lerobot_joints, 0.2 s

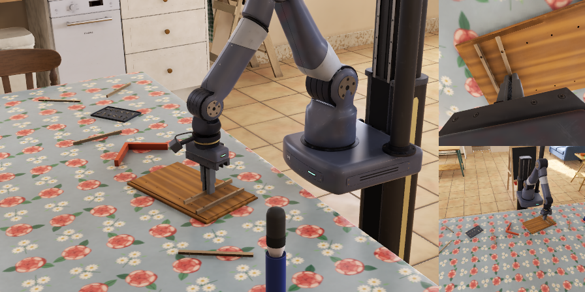R joints -9 40 98 0 42 -10, 470 62 32, 0 0 -100, 31 -95 0, 5. Torso joints 430. Base. Camera 1059 1388 773, -39 -83 -40, -90 44 -3
{"j1.pos": -8.6, "j2.pos": 39.7, "j3.pos": 97.9, "j4.pos": -0.1, "j5.pos": 42.4, "j6.pos": -9.6, "grip.pos": 4, "t1.pos": 430.0, "forward.pos": 0.0, "left.pos": 0.0, "turn_left.pos": 0.0}

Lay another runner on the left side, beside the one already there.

{"j1.pos": -8.5, "j2.pos": 40.7, "j3.pos": 98.0, "j4.pos": -0.1, "j5.pos": 41.3, "j6.pos": -9.7, "grip.pos": 0, "t1.pos": 430.0, "forward.pos": 0.0, "left.pos": 0.0, "turn_left.pos": 0.0}
